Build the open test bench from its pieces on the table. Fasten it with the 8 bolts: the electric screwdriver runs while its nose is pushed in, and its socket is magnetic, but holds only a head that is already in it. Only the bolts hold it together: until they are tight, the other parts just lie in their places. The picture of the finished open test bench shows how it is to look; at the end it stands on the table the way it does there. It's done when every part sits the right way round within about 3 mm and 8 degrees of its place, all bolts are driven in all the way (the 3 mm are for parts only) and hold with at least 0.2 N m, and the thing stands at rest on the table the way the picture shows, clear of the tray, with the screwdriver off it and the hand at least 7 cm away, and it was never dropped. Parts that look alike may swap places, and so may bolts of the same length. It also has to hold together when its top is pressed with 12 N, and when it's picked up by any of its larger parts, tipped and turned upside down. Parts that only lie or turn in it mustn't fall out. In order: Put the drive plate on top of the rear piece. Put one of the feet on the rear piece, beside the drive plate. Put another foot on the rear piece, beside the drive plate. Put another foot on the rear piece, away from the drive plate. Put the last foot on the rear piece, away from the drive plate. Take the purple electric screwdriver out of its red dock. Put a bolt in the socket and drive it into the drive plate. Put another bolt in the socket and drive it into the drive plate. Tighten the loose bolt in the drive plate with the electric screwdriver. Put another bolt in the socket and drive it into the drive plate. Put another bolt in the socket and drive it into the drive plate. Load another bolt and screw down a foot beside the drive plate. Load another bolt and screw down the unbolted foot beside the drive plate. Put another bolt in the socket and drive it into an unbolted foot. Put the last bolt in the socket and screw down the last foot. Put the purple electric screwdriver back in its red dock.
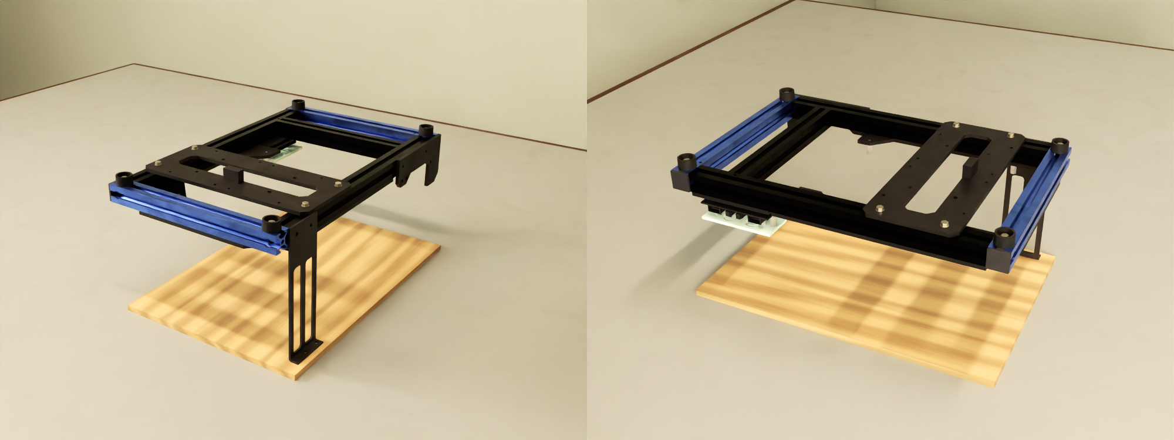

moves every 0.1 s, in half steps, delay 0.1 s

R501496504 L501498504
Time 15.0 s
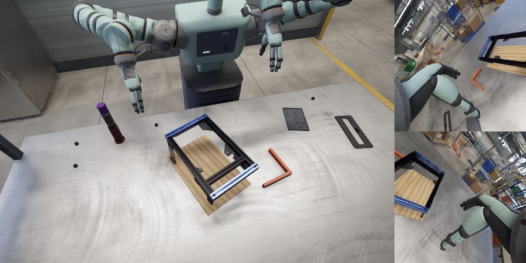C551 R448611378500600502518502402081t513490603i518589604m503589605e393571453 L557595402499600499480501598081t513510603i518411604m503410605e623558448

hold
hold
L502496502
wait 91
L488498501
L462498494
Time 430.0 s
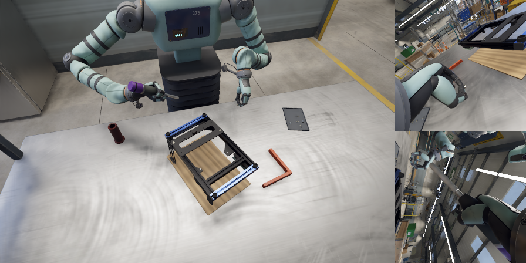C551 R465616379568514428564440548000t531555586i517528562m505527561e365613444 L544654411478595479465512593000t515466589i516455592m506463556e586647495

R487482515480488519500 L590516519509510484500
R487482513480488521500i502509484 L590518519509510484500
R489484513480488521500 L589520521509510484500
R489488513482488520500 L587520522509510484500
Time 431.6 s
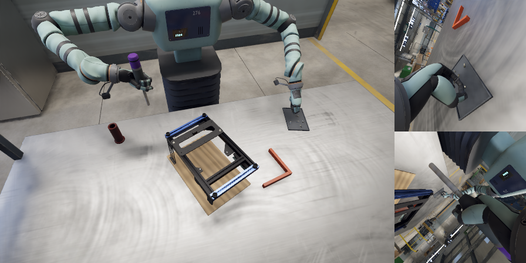C551 R455608389581517444554518582000t531555585i516528562m504527561e359576443 L615681425518598499496501600000t515465589i516455592m506463556e611615517

L500500502
hold
hold
hold
Rm500512485 L498502500
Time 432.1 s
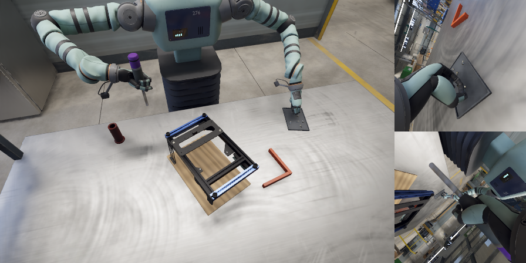C551 R455608389581517444553520583000t531555585i516528562m505527561e359575443 L616683426520598499497502600000t515465589i516455592m506463556e611615517

L498506500
Rt497504498 L500508500
L500508502
L501506504t500500501i500501500
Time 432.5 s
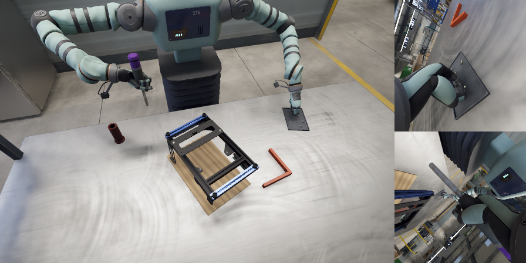C551 R455608389581517444553520583000t531555586i516528562m505527561e359575443 L616684425519598499497502600000t515465589i516455592m506463556e610616517

Lt500501501i500499500
Ri502509484 Lt500503501
Lt500504501i500498500
Lt500505502i499497500
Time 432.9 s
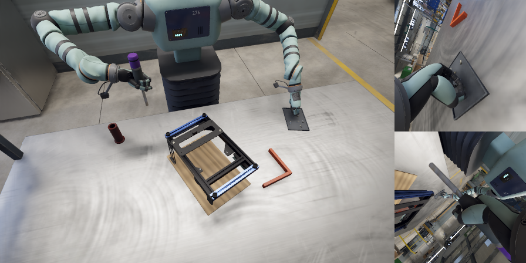C551 R455608389581517444553519583000t530555586i516528562m505527561e359575443 L616685425519598499497502600000t515464588i516454592m506463556e610617517

Lt500508503i499493500m500500501
R501496504m499512485 Lt500510504m500500502
Lt500511504i500497500
L500500502t500505502i500499500m500500504
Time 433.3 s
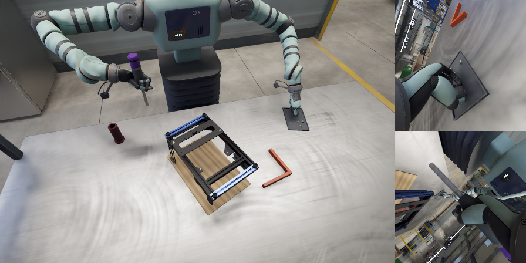C551 R455608389581517444553520583000t530555586i516528562m505527561e359575443 L616685426519598499497502600002t515471589i515448592m506463557e610617517

Rt498504497 Lt500499500m500500504
L498490502
L500484502
Rm501512485 L500480500
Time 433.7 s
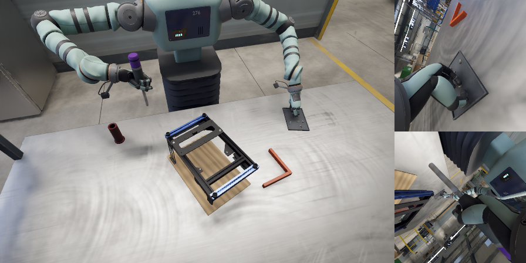C551 R455608389581517444553520583000t530555585i516528562m504527561e359575443 L616685426519598499497502600006t515474591i515448592m506464561e610617517

L500482500
L500488502
hold
hold
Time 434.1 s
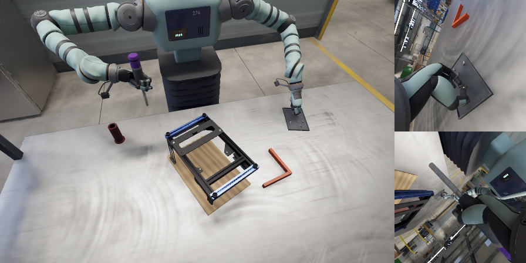C551 R455608389581517444553520583000t530555585i516528562m505527561e359575443 L616682425519598499497502600006t515474591i515448592m506463562e611615517

hold
Rt498503498
hold
Rt498503499m500512485
hold
hold
hold
Rt498504498
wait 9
Rt498505497m499512485
hold
hold
Rm500512485
hold
Ri503509483
hold
hold
hold
hold
Rm501512485
Ri502509483
hold
L498496500
R500496502502500498500 L494484501
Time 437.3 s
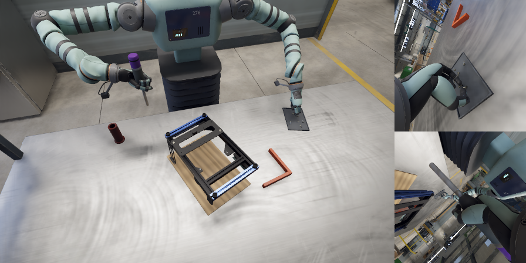C551 R455608389581517444553520583000t531555585i517528562m505527561e359575443 L616682426519598499497502600006t515474591i515448592m506463562e611615517

R502496500503500495500 L489470498498502502500
R502498498507502494500 L481452496495504505500
R503498495510504492500 L470436492489504507500
R507498494511504487500m499512485 L456430487488506509500e504482509
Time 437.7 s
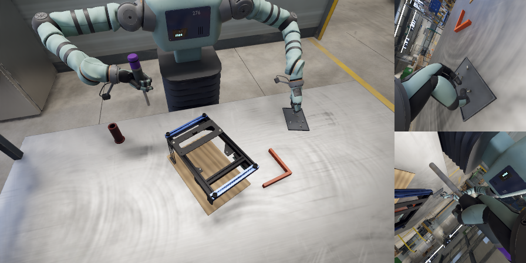C551 R456608388581516444554516583000t531555585i517528562m505527561e359577443 L613676425518598497498504600006t515473591i515448592m506463562e613611518

R509498494515504482500i501509484 L445428484486508511500
R508498490516506480500 L438432479482508512500
R510498488518508480500 L431438475480510513500
R512500489518508480500 L426444471480510513500
